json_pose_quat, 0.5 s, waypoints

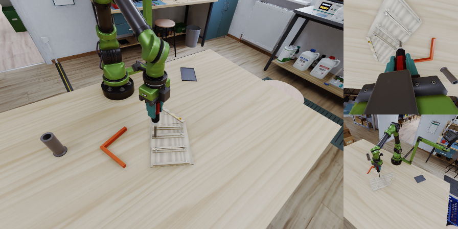R 386 -4 182, -1 0 -100, 34 -94 0, 28. Camera 703 -203 584, -50 44 -74, 59 80 8
{"arm": {"position": [0.386, -0.004, 0.182], "rotation": [0.002, -0.985, -0.170, 0.003], "gripper": 0.028}}

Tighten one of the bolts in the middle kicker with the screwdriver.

{"arm": {"position": [0.385, -0.002, 0.178], "gripper": 0.000}}
